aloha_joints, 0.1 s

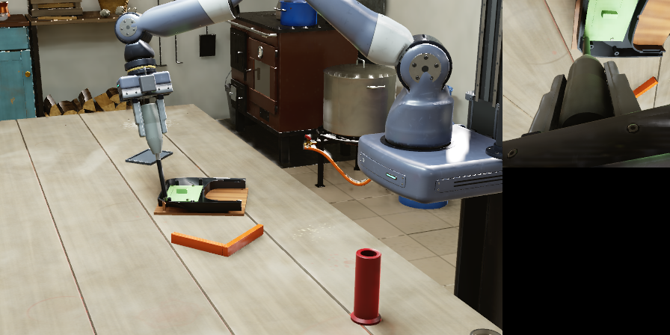R joints 27 63 43 18 87 -120, 606 -204 165, -5 38 -92, -100 0 6, 37. Torso joints 510. Base. Camera 999 1424 604, -34 -89 -30, -93 36 -1
[0.478, 1.107, 0.747, 0.315, 1.524, -2.092, 0.34, 0.510, 0.000, 0.000, 0.000]

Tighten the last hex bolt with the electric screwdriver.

[0.469, 1.097, 0.762, 0.306, 1.507, -2.085, 0.25, 0.510, 0.000, 0.000, 0.000]
